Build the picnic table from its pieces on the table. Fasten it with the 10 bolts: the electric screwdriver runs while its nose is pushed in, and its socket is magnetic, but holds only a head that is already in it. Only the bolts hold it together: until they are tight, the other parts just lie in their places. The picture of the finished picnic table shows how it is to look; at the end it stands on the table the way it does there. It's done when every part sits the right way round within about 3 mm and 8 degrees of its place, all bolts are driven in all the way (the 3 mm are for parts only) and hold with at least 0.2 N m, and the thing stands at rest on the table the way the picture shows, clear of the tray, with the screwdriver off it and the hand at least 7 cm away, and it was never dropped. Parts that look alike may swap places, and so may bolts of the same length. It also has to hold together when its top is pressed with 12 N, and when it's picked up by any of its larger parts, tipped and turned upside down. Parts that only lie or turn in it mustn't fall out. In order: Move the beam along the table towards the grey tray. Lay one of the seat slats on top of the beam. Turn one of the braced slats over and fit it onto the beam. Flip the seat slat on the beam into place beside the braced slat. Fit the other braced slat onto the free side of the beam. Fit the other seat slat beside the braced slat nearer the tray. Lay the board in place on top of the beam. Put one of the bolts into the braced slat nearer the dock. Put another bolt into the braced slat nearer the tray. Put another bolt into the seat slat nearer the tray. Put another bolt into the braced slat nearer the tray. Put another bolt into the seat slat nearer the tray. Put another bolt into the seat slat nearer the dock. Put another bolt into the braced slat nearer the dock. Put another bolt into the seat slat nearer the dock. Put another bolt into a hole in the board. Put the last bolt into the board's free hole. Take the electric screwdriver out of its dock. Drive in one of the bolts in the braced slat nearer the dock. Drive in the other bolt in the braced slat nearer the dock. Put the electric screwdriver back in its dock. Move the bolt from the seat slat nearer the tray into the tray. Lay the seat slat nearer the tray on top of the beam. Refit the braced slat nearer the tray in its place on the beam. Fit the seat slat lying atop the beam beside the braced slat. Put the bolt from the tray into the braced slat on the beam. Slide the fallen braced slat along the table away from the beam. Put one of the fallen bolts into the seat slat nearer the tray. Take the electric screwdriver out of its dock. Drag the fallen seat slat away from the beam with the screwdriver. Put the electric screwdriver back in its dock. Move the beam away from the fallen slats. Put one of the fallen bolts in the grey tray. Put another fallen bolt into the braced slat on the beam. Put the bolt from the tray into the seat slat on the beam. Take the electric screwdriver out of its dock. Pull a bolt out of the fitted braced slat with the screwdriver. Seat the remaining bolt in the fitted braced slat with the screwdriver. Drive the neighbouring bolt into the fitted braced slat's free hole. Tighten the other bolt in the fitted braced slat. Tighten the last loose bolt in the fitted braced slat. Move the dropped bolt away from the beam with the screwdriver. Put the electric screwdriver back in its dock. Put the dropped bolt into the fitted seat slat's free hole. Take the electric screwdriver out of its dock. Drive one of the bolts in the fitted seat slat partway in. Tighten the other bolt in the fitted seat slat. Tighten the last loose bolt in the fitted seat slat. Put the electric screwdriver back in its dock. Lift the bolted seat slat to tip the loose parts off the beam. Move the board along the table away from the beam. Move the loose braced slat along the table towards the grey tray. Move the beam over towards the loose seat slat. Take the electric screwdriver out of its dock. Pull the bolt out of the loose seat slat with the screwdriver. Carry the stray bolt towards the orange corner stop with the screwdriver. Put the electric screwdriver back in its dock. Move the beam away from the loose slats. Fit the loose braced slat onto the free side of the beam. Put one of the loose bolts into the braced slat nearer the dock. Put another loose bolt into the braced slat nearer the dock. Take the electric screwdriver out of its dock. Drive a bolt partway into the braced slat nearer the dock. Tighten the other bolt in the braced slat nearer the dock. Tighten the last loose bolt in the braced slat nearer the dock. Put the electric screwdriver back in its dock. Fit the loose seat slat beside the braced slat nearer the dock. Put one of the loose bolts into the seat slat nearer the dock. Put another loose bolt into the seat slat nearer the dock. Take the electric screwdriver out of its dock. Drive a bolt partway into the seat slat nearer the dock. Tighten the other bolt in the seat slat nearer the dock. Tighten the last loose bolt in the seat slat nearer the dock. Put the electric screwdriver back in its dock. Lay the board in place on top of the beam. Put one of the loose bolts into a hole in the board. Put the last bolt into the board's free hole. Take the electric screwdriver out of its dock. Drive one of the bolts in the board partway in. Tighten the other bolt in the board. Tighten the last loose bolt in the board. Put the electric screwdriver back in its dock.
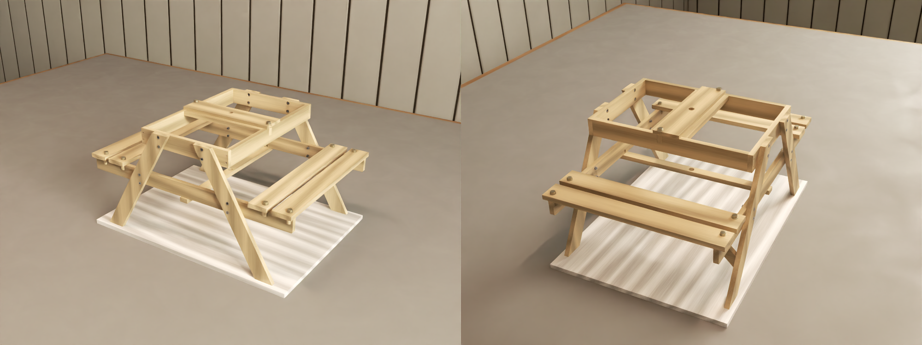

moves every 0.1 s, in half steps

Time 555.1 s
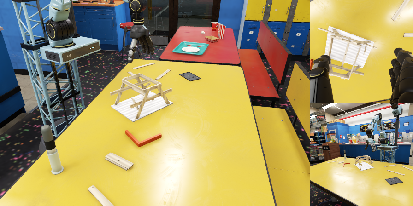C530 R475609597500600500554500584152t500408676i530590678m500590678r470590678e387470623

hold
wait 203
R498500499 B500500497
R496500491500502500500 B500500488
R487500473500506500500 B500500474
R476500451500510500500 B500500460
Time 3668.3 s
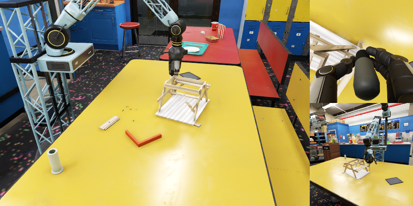C530 R530641603499600505499495600023t500478675i530519677m500525678r470595676e446496623

R500494509500428500500i500479491
R498496508502428501500e502498476
R497496505502450501500
R500496500500510500500
R501496494500560500500
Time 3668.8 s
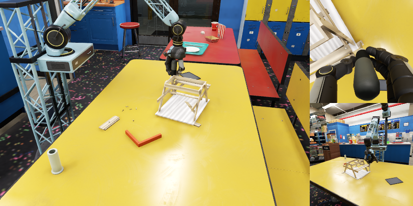C530 R530641605497600505452495588023t500478675i530519677m500525678r470595676e446496618

R500496491500578500500
R498498490500578500500e498504533
R498498492500578500500
R498496492500578500500
R497494489500578500500
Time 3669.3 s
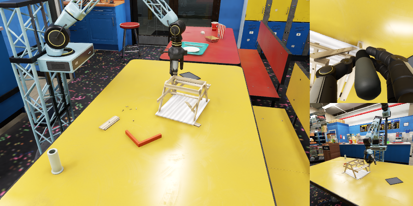C530 R530641603501600505524495597023t500479675i530519677m500525678r470595676e445497626

R493494492500578500500e496504537
R492496494499578502500
R492496494499578502500
R490496493500578500500e494508540
R488496496500578500500
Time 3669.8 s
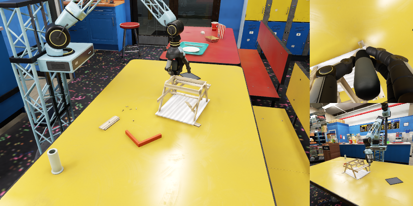C530 R529641601504600503583495555023t500479675i530519677m500525678r470595676e444499636

R489496499500578500500
R492496498500578500500e496512546
R491496500500576500500
R492496502500552500500
R498496499500492500500
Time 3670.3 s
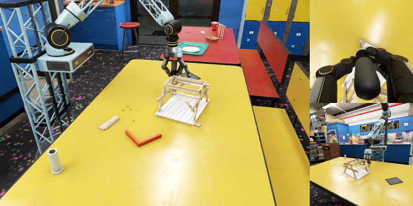C530 R526641601505600500600495494023t500479675i530519677m500525678r470595676e443502647

R506494497500442500500e501488469
R508496498500424500500
R508498502500420500500
R510496503500420500500e506488455
R510494503502422501500
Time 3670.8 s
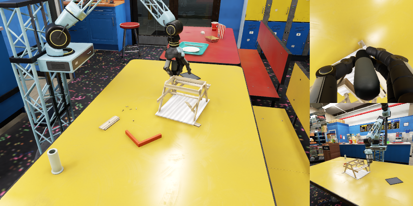C530 R528641601504600502584496554023t500479675i530519677m500525678r470595676e444499637

R508496506502422501500
R506496506501422498500e503494465
R506494506501422498500
R505494507500422500500
R503496506502424501500
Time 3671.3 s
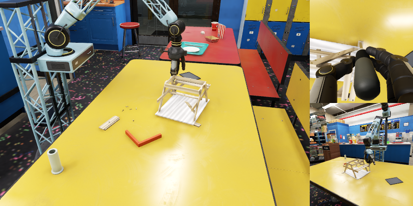C530 R530641603501600504525496597023t500479675i530519677m500525678r470595676e445497627

R500496509502424501500e503496470
R500494509500422500500
R499494511500422500500
R498496508500422500500
R500498504500448500500
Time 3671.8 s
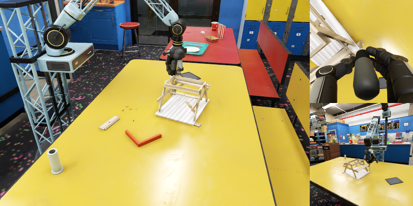C530 R530641605497600504453495588023t500478675i530519677m500525678r470595676e446496618

R500496500502508501500e501502507
R501496494502558501500
R500496491500578500500
R498496490498580499500
R498496492500578500500e498502533
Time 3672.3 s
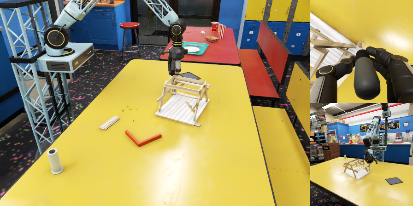C530 R530641604499600505487495599023t500479675i530519677m500525678r470595676e446496623

R498496492500578500500
R497498489500578500500
R496496491500578500500
R494496494500578500500e494508540
R491496495500578500500
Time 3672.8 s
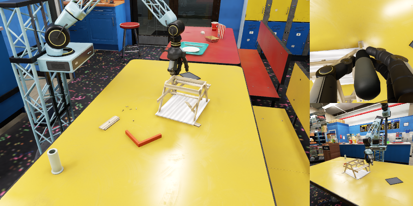C530 R530641601503600504564495577023t500479675i530519677m500525678r470595676e445498632

R490496497500576500500
R491494495500576500500e495510543
R490496497499578502500
R488496501499578502500
R488496501500578500500
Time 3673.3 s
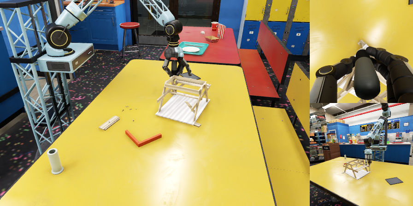C530 R527641601504600501599495514023t500479675i530519677m500525678r470595676e443501643

R491496500500556500500e497510535
R498496499500500500500
R505496498500452500500
R506494497500434500500e502486462
R508496502500432500500
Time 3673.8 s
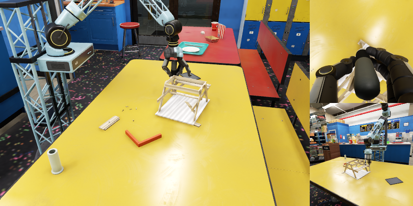C530 R527641600504600501598495520023t500479675i530519677m500525678r470595676e444500643

R507498504502432501500
R509496500503434499500e504490463
R509494500501434498500
R506496506500434500500
R504496505502434501500
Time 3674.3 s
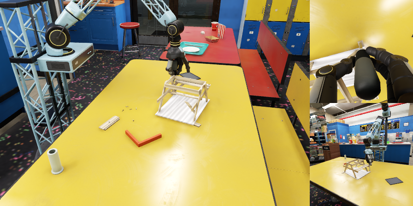C530 R529641602503600503567496574023t500479675i530519677m500525678r470595676e445498633

R505496503502446501500
R504494502501470498500
hold
hold
hold
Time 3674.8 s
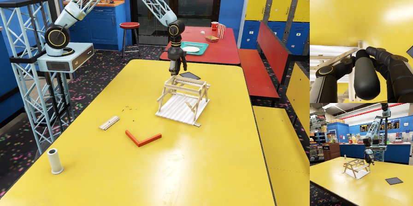C530 R530641602502600505545495589023t500479675i530519677m500525678r470595676e445497629

hold
hold
hold
hold
hold
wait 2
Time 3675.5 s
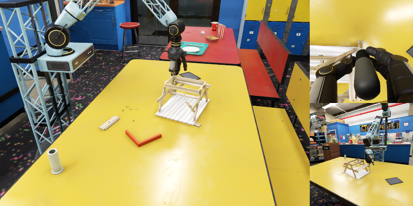C530 R530641602502600505546495589023t500479675i530519677m500525678r470595676e445497629

R499496502500494500500
R501496503500466500500e502500492
R503496506500440500500
R503496506500428500500
R502496505500426500500
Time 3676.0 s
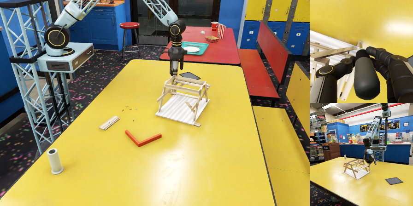C530 R530641603500600505510495599023t500479675i530519677m500525678r470595676e446497625

R501496507502426501500
R500496509502426501500e502498476
R498494508500426500500
R498494508500442500500
R500496500500498500500
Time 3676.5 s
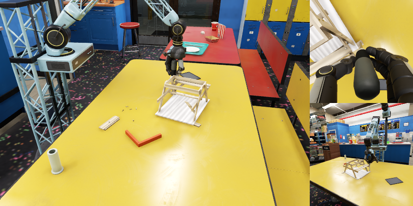C530 R530640605497600504446495584023t500479675i530519677m500525678r470595676e446496618

R501496494500552500500
R499496493500576500500
R498496490500580500500e498504533
R497496489500578500500
R495496493500578500500
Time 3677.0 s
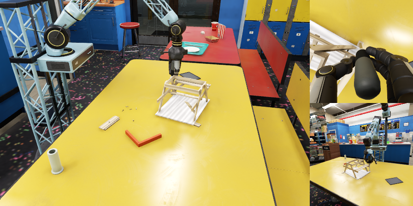C530 R530641603500600505506495600023t500479675i530519677m500525678r470595676e445497624

R496496491500578500500
R496496491499578502500e497506539
R494496494499578502500
R493494496500578500500
R491494495500578500500e494508540
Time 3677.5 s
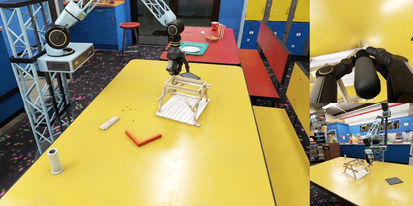C530 R529640601503600504572495569023t500479675i530519677m500525678r470595676e444498633

R490496497500578500500
R489498499500576500500
R489496499500576500500e495514547
R490496502500578500500
R493496505500564500500
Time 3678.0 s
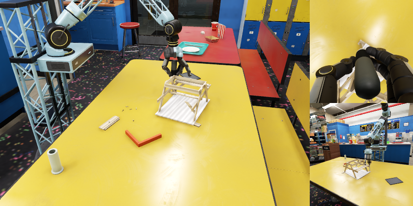C530 R527640601505600500600495502023t500479675i530519677m500525678r470595676e443501646

R498496499500506500500
R505496496502448501500e504490471
R509496496502424501500
R509496500500420500500
R508496502500420500500
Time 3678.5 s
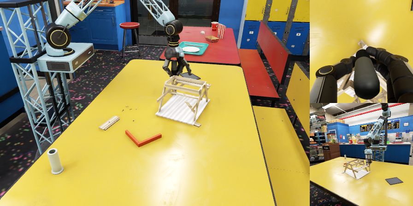C530 R528641601504600502592496538023t500479675i530519677m500525678r470595676e444500640

R508494502501422498500
R508496502503422499500e505492462
R505496503502422501500
R505496507500422500500
R505494507500422500500
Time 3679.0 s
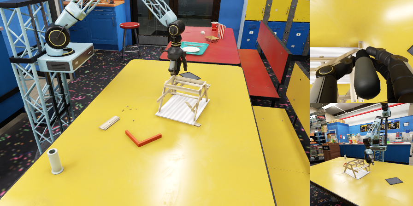C530 R530641602501600505542495591023t500479675i530519677m500525678r470595676e445497629

R505494507500424500500
R505496507502424501500
R502496508502422501500e502498471
R500496509501422498500
R497496510501422498500
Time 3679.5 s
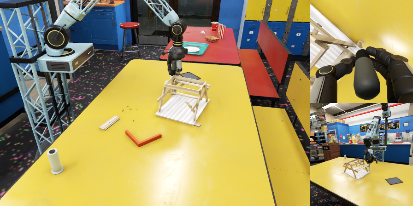C530 R531641604498600505470495595023t500479675i530519677m500525678r470595676e446496620

R497496505500438500500
R500496500500494500500
R502496496500550500500e499502522
R500494491500576500500
R498496490500580500500
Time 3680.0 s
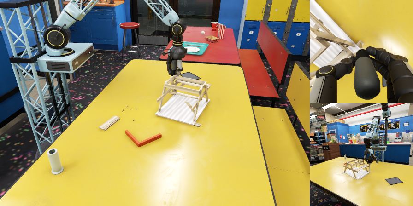C530 R531640604498600505476495597023t500479675i530519677m500525678r470595676e446496621

R497496489500580500500e498504533
R498496492500578500500
R497496494500578500500
R493496492500578500500
R492496494500578500500e497506539
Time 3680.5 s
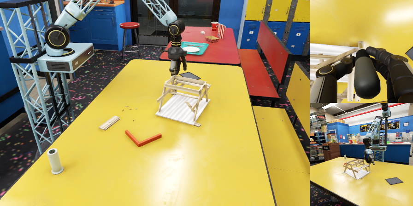C530 R530640602502600505549495587023t500479675i530519677m500525678r470595676e445497629

R492496494500578500500
R491496495502578501500
R490496497502578501500e495510543
R489496499499576502500
R490496502499576502500
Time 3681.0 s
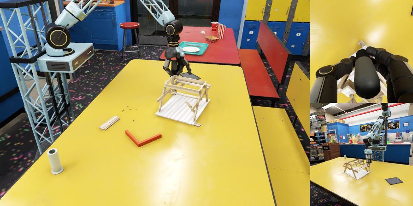C530 R528640601505600503592495538023t500479675i530519677m500525678r470595676e444500641

R491496500500578500500
R493496501500564500500e496514541
R499496502500512500500
R504496500500460500500
R507496495502436501500
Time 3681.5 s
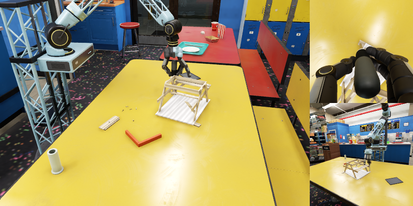C530 R527640601505600500600495505023t500479675i530519677m500525678r470595676e443501645

R505496498502432501500e504486459
R506496501501432498500
R506494501501434498500
R506494501500434500500e503492465
R507496504502434501500
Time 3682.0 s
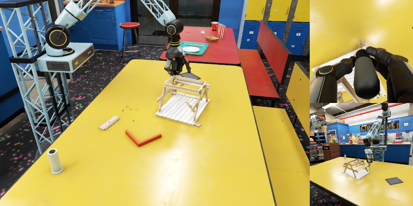C530 R529640601504600503577495563023t500479675i530519677m500525678r470595676e444498635

R506496506502434501500
R504494502500440500500e503494474
R503496504500464500500
R501496503
hold
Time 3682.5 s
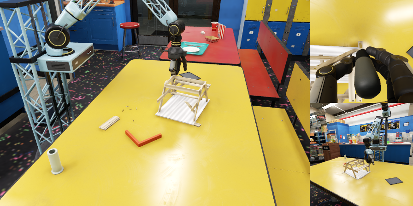C530 R530641602501600504545496589023t500479675i530519677m500525678r470595676e445497630

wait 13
Rm500482494
hold
hold
hold
hold
hold
